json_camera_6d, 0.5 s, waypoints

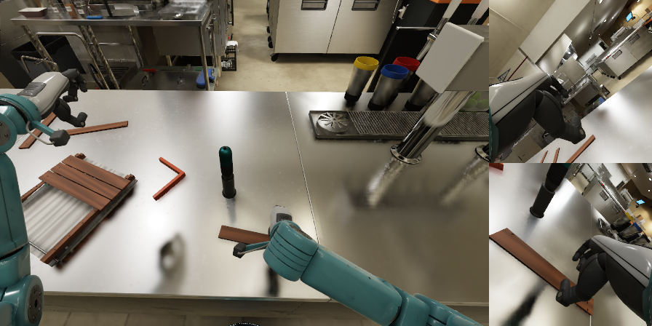R 81 190 548, 1 66 75, 21 -73 65, 29, tips 16 16 107, 16 78 108, 6 44 74. L -379 -142 497, 0 3 100, 0 100 -3, 30, tips 16 -16 107, 16 -78 107, 6 -44 74. Base. Head 0 48. Camera 591, 0 -67 -74
{"right": {"position": [0.081, 0.190, 0.548], "rotation": [-0.978, -0.152, 0.142, 0.208, -0.731, 0.649], "gripper": 0.029, "thumb": [0.016, 0.016, 0.107], "index": [0.016, 0.078, 0.108], "middle": [0.006, 0.044, 0.074]}, "left": {"position": [-0.379, -0.142, 0.497], "rotation": [1.000, 0.002, -0.001, -0.002, 0.999, -0.033], "gripper": 0.030, "thumb": [0.016, -0.016, 0.107], "index": [0.016, -0.078, 0.107], "middle": [0.006, -0.044, 0.074]}, "base": [0.000, 0.000, 0.000], "head": [-0.001, 0.839]}

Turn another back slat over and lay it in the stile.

{"right": {"position": [0.078, 0.233, 0.594], "rotation": [-0.978, -0.152, 0.142, 0.208, -0.731, 0.649], "gripper": 0.030, "thumb": [0.015, 0.016, 0.107], "index": [0.016, 0.078, 0.108], "middle": [0.006, 0.044, 0.074]}, "left": {"position": [-0.379, -0.142, 0.497], "rotation": [1.000, 0.002, -0.001, -0.002, 0.999, -0.032], "gripper": 0.030, "thumb": [0.016, -0.016, 0.107], "index": [0.016, -0.078, 0.107], "middle": [0.006, -0.044, 0.073]}, "base": [0.000, 0.000, 0.000], "head": [-0.001, 0.838]}
